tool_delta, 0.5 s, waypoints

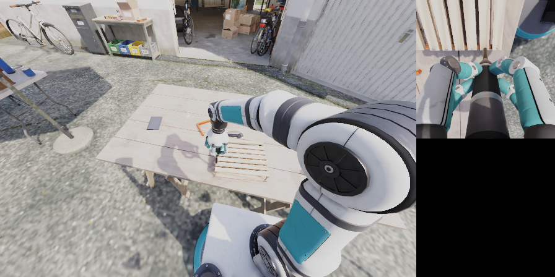R 47 592 403, 2 100 -2, -86 1 -50, 29, tips 0 -22 145, 22 -7 145, 13 18 145, -13 18 144, -21 -6 145. Base. Head 13 51. Camera 1577, 0 78 63, 100 0 0

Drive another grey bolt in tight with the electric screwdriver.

R498499501500500500485t503526483i462516467m479465466r522471472l530511479 B500500500
